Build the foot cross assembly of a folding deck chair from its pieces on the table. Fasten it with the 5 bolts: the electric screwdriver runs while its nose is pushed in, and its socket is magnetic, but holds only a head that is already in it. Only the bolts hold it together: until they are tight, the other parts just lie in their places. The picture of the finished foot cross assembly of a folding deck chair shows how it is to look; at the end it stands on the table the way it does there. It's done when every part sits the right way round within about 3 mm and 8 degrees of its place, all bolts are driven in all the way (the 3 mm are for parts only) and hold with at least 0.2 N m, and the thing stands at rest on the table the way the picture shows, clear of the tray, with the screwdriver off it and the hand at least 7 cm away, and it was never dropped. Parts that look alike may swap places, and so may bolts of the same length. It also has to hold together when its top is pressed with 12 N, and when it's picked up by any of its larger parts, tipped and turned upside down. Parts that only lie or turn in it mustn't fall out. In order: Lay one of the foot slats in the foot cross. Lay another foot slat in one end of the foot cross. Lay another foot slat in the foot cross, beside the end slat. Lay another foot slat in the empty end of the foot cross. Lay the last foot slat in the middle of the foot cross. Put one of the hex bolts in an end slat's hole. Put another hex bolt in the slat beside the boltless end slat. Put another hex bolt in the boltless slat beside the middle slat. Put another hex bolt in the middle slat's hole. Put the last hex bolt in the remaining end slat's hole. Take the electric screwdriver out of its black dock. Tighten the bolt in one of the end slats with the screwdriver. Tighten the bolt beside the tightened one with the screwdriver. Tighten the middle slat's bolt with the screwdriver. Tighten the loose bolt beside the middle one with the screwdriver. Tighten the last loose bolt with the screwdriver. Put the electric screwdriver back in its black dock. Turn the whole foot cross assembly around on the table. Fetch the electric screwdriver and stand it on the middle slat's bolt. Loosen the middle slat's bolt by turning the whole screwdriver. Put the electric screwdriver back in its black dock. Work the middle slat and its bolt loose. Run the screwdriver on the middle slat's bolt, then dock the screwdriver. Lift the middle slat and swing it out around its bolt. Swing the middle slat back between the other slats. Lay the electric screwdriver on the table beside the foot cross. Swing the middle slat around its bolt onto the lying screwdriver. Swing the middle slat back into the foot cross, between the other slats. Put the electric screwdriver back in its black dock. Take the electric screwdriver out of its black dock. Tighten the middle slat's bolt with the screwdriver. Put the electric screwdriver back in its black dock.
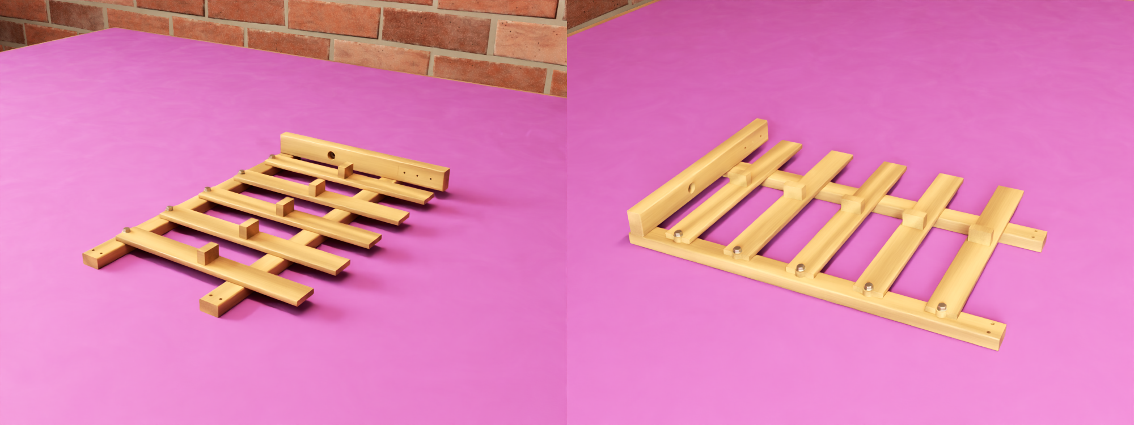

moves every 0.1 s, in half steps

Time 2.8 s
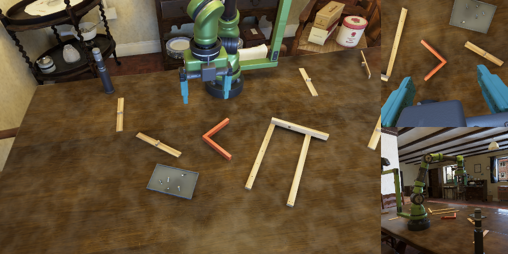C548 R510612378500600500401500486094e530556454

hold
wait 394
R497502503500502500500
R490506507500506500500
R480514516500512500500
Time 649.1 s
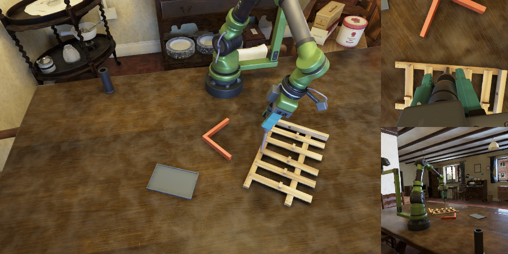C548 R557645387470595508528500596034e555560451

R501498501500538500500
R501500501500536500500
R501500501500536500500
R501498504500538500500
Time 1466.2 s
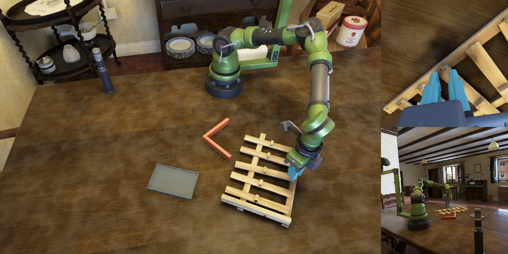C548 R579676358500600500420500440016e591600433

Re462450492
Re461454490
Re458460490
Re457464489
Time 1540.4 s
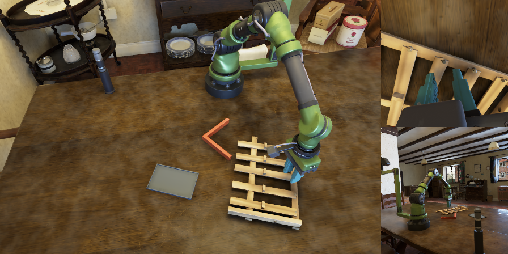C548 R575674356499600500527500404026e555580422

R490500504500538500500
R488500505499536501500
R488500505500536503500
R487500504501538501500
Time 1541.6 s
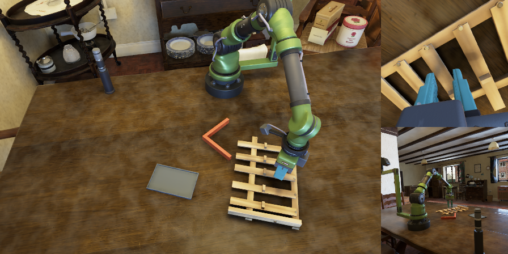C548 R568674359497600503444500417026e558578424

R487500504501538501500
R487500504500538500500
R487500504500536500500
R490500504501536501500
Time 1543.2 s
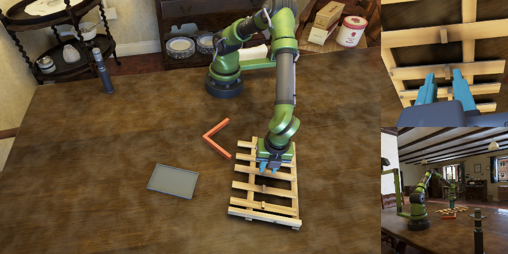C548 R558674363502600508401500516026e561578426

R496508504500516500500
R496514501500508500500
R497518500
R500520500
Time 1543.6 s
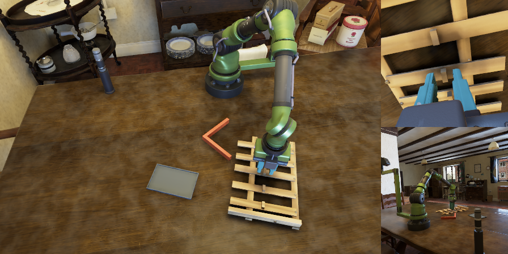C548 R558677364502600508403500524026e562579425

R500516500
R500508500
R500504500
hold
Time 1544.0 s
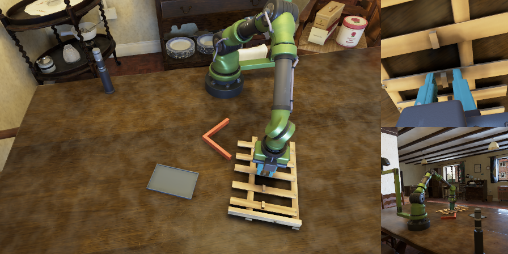C548 R558679363502600508403500524026e562580424

hold
R500500500500502500500
hold
hold
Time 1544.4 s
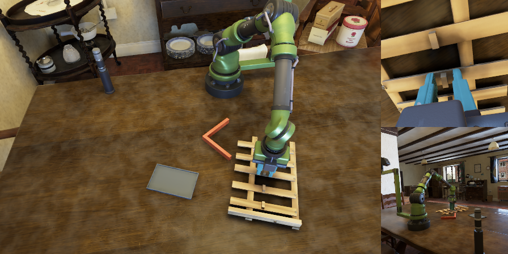C548 R558680364502600508403500524026e562580424

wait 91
R500500500500500500474
hold
hold
hold
hold
hold
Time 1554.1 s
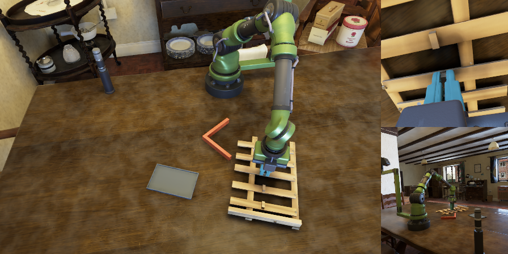C548 R558680363502600508403500524007e562580424

hold
hold
hold
hold
hold
hold
hold
hold
R500500500500500500500
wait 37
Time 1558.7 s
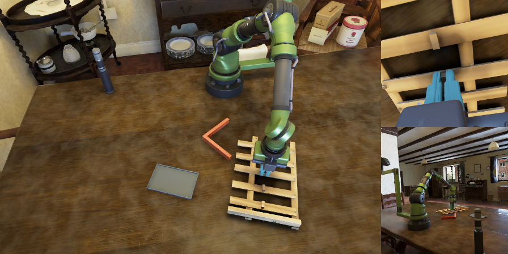C548 R558680364502600508403500524007e562580424

hold
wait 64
R500498500
hold
R500496500
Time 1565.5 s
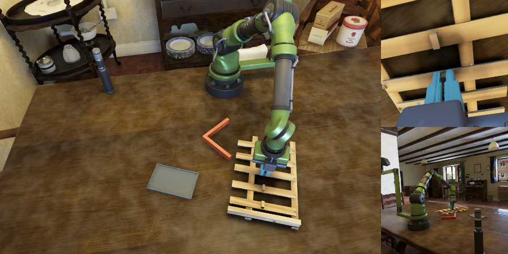C548 R558679364502600508403500524007e562580424

R500494500
hold
R501496499
hold
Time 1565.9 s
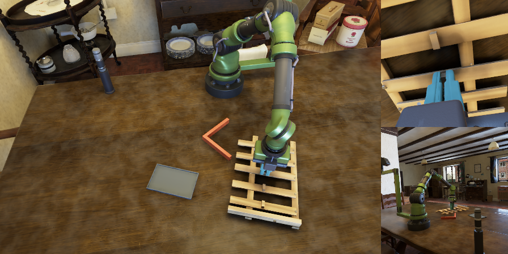C548 R558679363502600508403500524007e562580425

R500498500
hold
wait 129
R500502500
hold
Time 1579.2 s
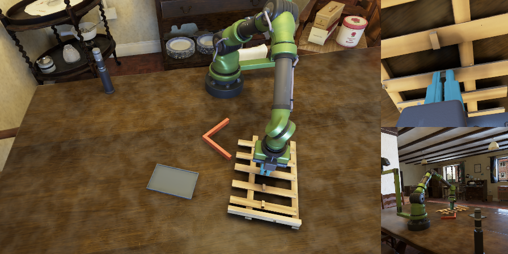C548 R558679364502600508403500524007e562580425

R500502500
R501504499
hold
R500502500
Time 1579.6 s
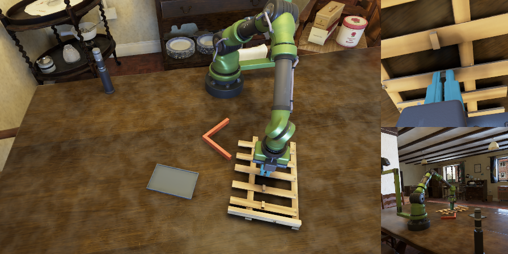C548 R558680363502600508403500524007e562580424

R500504500
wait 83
R500502503500502500500
R501504504500504500500
R501504507500508500500
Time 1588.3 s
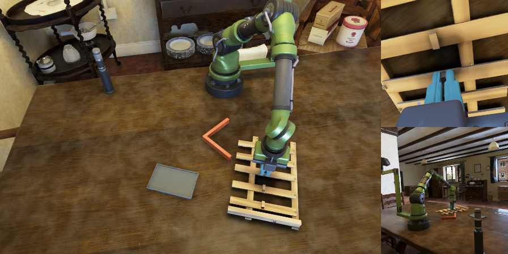C548 R558680364502600507403500526007e562580424

R503504509501508499500
R503502509501508499500
R501504507503508500500
R501504504
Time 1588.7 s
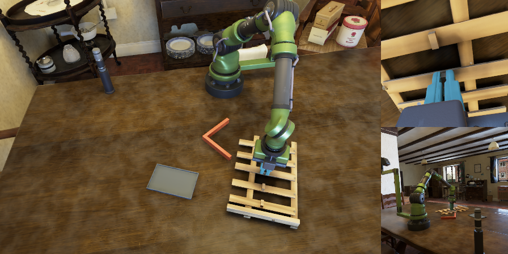C548 R558680364503600508404500529007e562580425

hold
R501504504500504500500
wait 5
R501504501
hold
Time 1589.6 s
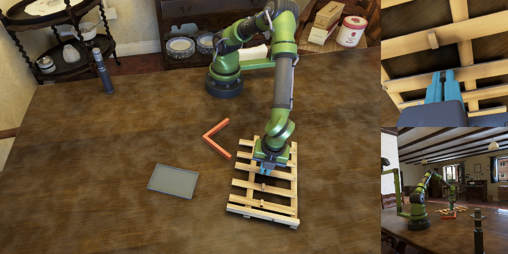C548 R558680365502600507405500530007e562580425

hold
hold
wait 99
R500502500
R500502497500500500500
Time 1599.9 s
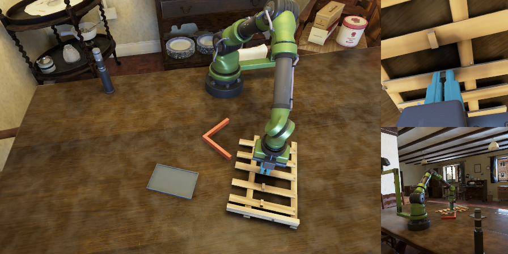C548 R558680365503600508405500530007e562580425

R499502496500498500500
R499502496500496500500
hold
R499502496
hold
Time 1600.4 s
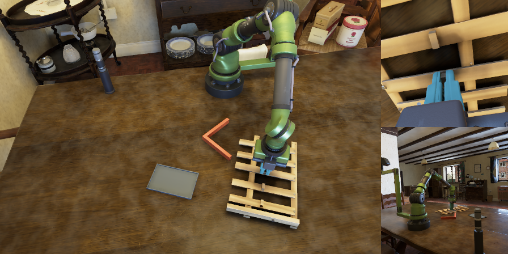C548 R558680365502600508404500528007e562580425

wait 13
R499502499500500500500
hold
hold
hold
hold
hold
hold
hold
hold
hold
hold
R499502499
hold
hold
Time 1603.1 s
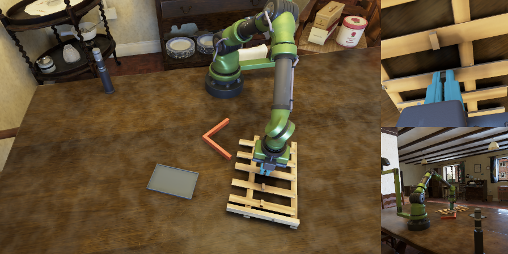C548 R558680364503600508404500528007e562580425

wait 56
R501504499
hold
R501508499
hold
R501510499
R500510497500498500500
R500510497500496500500
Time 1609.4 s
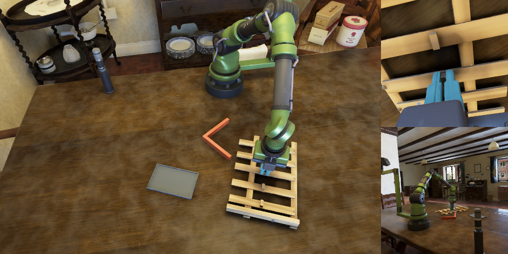C548 R558680364503600509404500527007e562580425

R500510494499494501500
R499510493497492500500
R499510490497492500500
R499510490497492500500
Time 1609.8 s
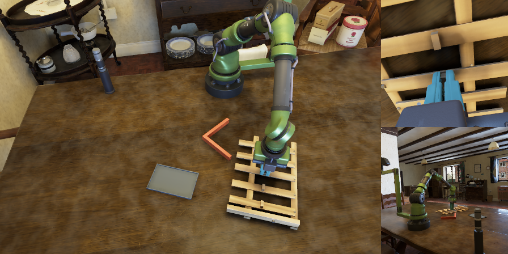C548 R558680364503600509403500524007e562580424

R500510492
R500510492499494501500
hold
hold
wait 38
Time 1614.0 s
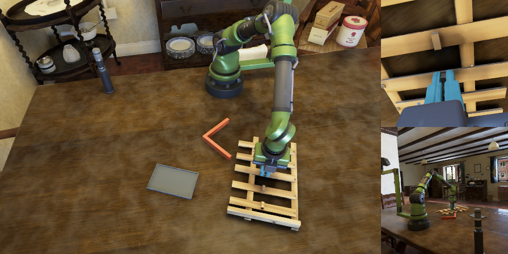C548 R558680363502600509403500523007e561581424

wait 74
R500506500500500500500
R501504501
R501502501500500500500
hold
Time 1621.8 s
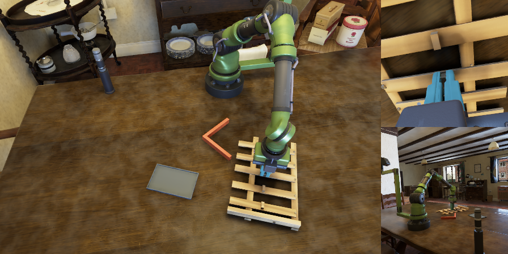C548 R558680363502600509403500524007e561581424

R503500503
R503500503501498499500
R501500501500498497500
R501498501499500496500
R500498500500500494500
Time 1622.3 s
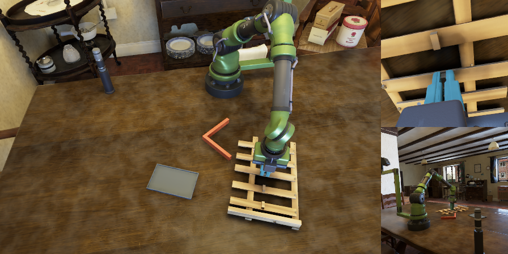C548 R558680363504600508403501523007e561580424

hold
R499498499500498497500
hold
hold
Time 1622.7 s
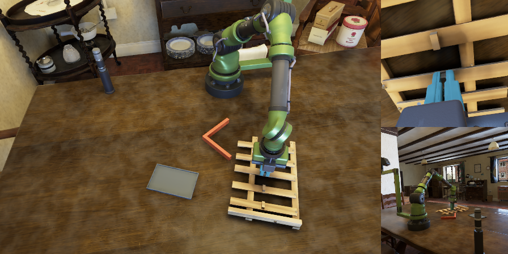C548 R558680363505600508403503523007e560580424

hold
hold
hold
hold
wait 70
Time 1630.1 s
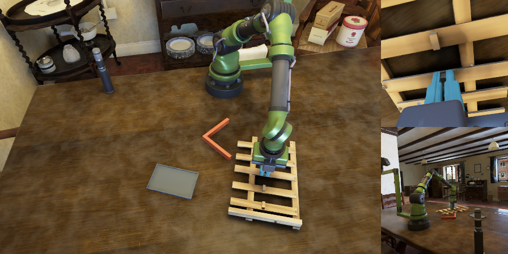C548 R558680363505599508403503523007e560580424

hold
hold
hold
hold
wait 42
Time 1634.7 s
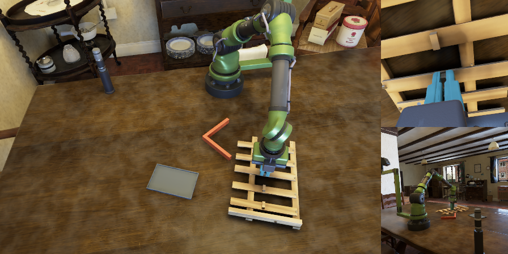C548 R558680363505599508403503523007e560580424

hold
hold
hold
hold
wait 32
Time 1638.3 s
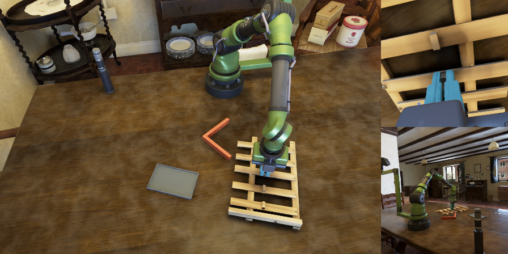C548 R558680363506599509403503523007e560580423

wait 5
R500498500500500503500
R500498503
R500500508
R498500513
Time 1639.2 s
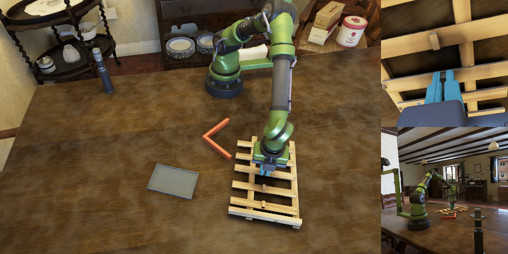C548 R558680364504600509403502523007e561580424

R497498514
R492496512
R488498514501500501500
R484500509
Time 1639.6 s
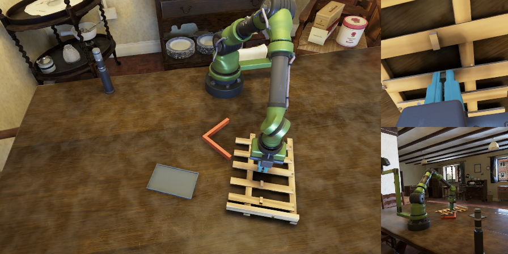C548 R556679367504600509403502523007e560578426

R484500504
R487500501
R489502500
R492502500
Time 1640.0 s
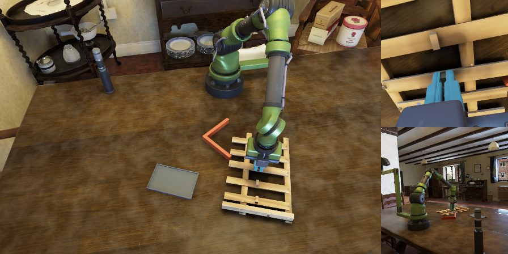C548 R553680368503600509403501523007e559578425

hold
hold
hold
hold
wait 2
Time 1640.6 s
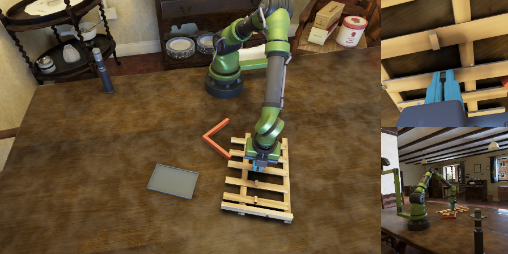C548 R553680368503600509403501523007e559578425

hold
hold
hold
hold
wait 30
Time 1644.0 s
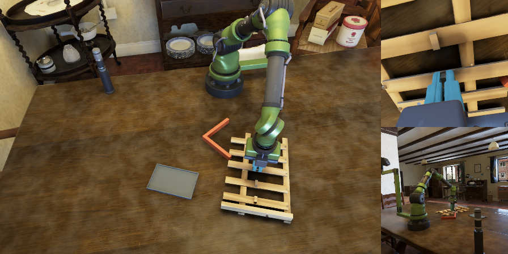C548 R553680368503600509403501523007e559578425

hold
hold
hold
hold
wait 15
